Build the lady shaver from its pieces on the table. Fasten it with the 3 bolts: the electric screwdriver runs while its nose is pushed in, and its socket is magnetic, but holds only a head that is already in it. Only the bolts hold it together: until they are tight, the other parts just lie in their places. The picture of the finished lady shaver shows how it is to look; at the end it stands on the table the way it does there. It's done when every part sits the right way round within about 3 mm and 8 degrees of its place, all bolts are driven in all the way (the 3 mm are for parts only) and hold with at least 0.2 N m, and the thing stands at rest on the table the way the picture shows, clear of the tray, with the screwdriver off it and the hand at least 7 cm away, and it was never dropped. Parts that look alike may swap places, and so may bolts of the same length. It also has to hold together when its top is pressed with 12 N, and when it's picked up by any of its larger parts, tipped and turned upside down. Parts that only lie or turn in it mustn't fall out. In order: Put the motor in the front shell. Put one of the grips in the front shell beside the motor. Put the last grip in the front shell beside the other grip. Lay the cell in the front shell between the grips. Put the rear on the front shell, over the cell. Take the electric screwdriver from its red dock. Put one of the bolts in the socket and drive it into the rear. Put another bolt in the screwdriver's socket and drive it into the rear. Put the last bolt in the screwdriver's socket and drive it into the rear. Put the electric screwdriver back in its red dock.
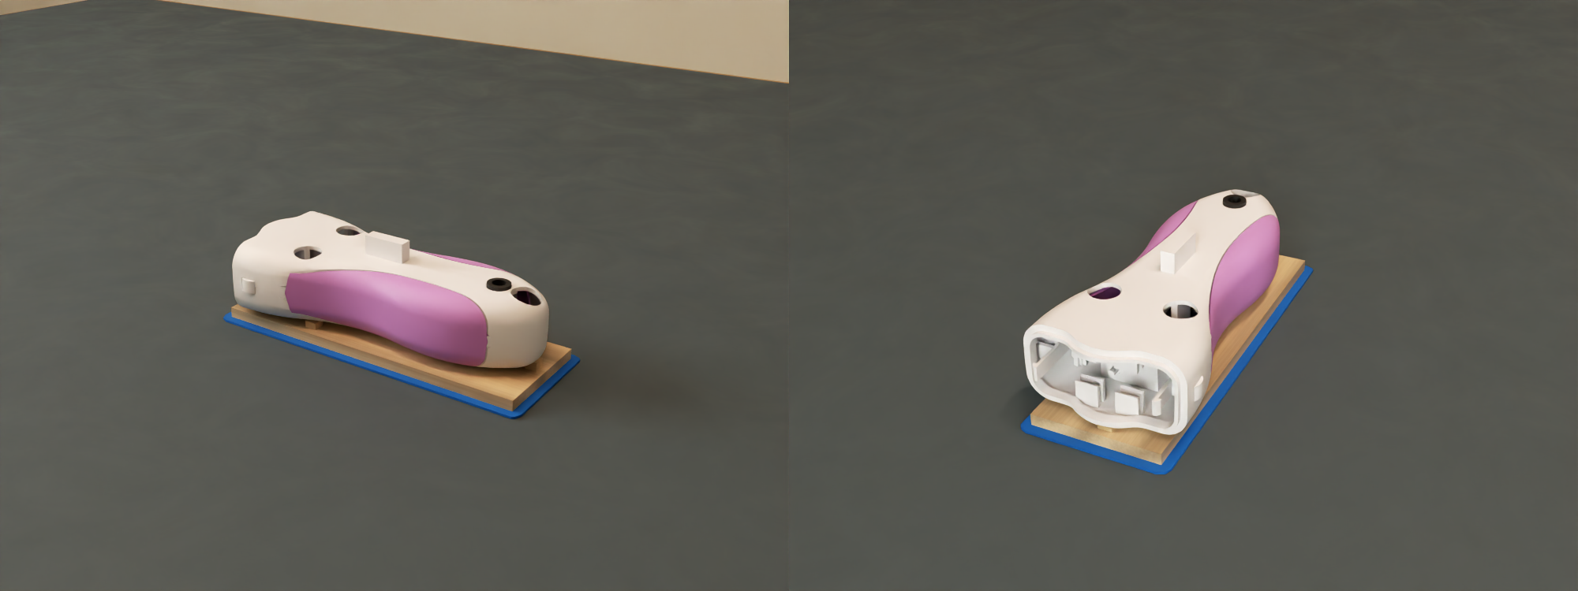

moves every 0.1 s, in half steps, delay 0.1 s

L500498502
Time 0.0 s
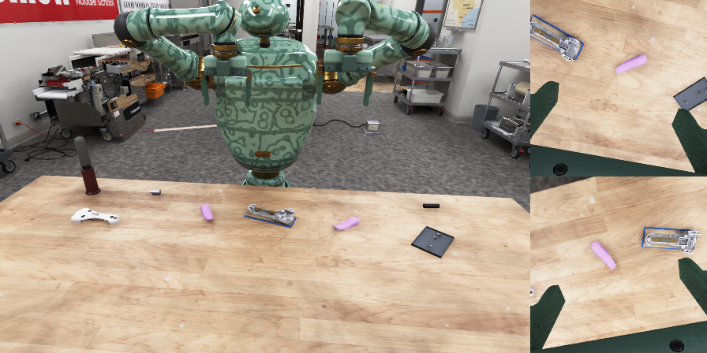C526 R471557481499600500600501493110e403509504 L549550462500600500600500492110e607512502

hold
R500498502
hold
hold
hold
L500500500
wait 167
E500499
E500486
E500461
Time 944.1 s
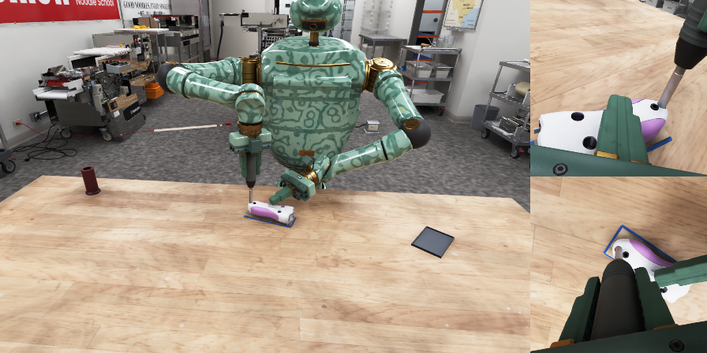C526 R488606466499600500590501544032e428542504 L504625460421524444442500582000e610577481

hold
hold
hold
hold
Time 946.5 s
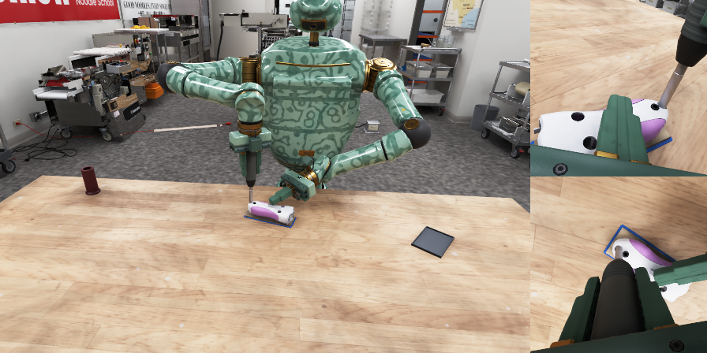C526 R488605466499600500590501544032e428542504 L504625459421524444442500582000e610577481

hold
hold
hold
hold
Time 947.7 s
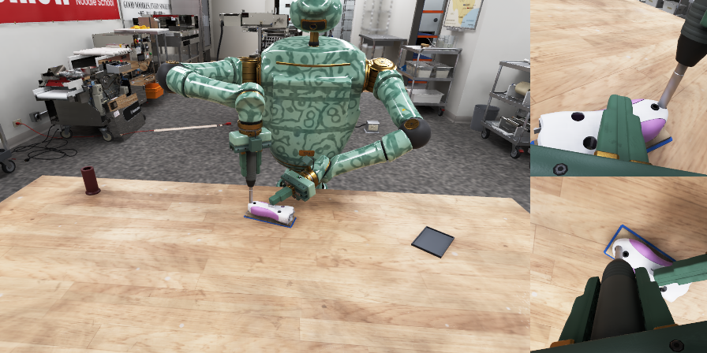C526 R488605466499600500590501544032e428542504 L504625459421524444442500582000e610577481

hold
hold
hold
hold
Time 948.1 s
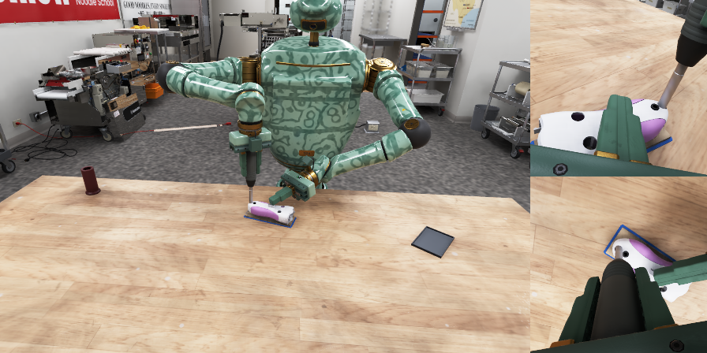C526 R488605466499600500590501544032e428542504 L504625459421524444442500582000e610577481

hold
hold
hold
hold
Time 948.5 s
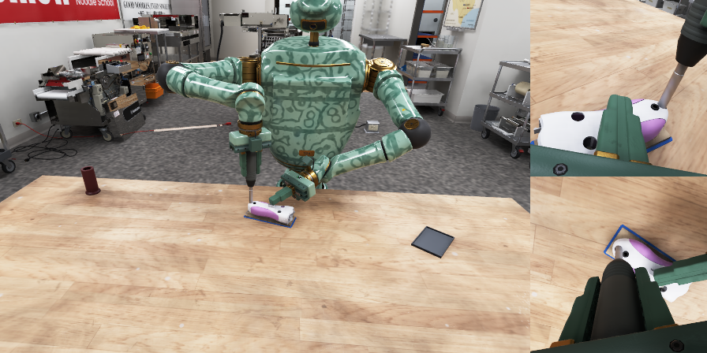C526 R488605466499600500590501544032e428542504 L504625459421524444442500582000e610577481

hold
hold
hold
hold
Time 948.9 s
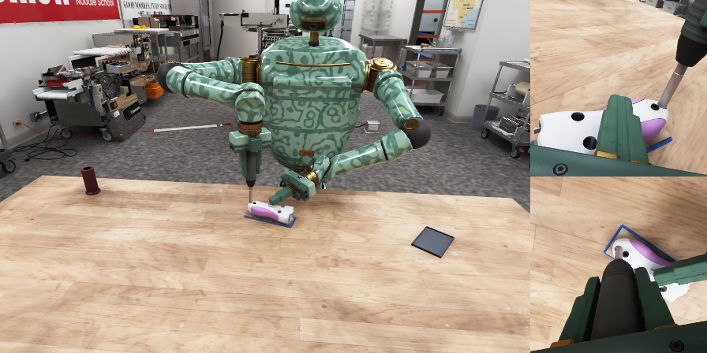C526 R488605466499600500590501544032e428542504 L504625459421524444442500582000e610577481

hold
hold
hold
hold
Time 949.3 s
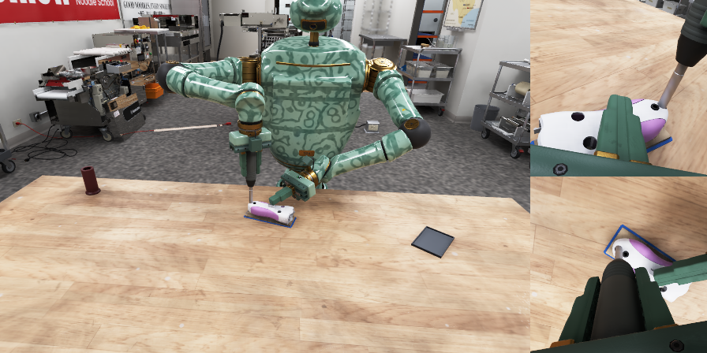C526 R488605466499600500590501544032e428542504 L504625459421524444442500582000e610577481

hold
hold
hold
hold
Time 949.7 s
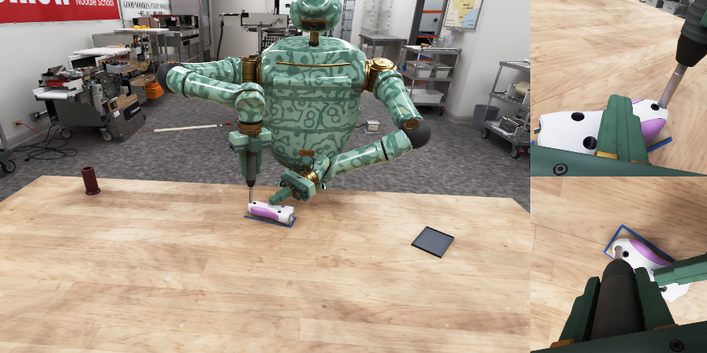C526 R488605466499600500590501544032e428542504 L504625459421524444442500582000e610577481

hold
hold
hold
hold
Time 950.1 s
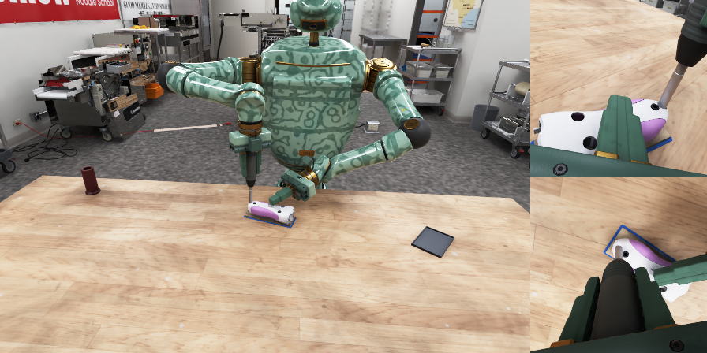C526 R488605466499600500590501544032e428542504 L504625459421524444442500582000e610577481

hold
hold
hold
hold
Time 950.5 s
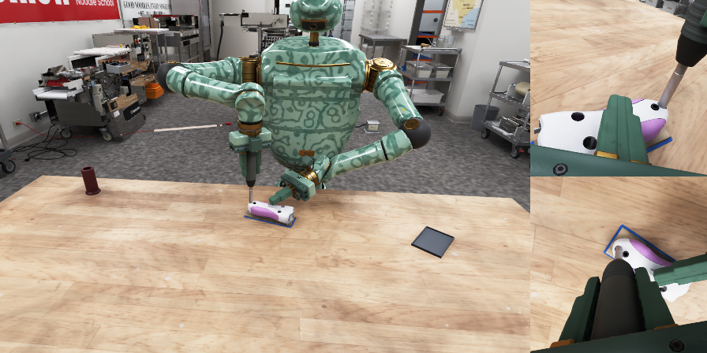C526 R488605466499600500590501544032e428542504 L504625459421524444442500582000e610577481

hold
hold
hold
hold
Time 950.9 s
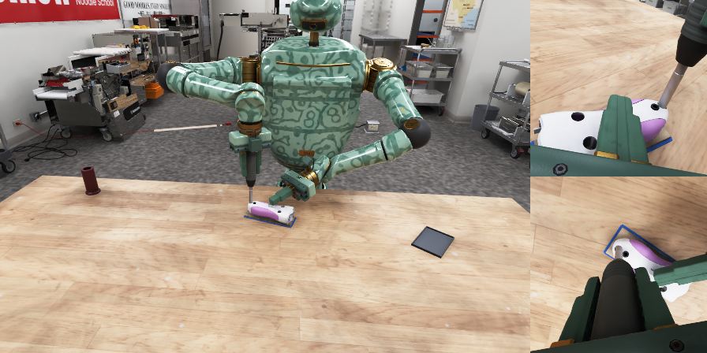C526 R488605466499600500590501544032e428542504 L504625459421524444442500582000e610577481

hold
hold
hold
hold
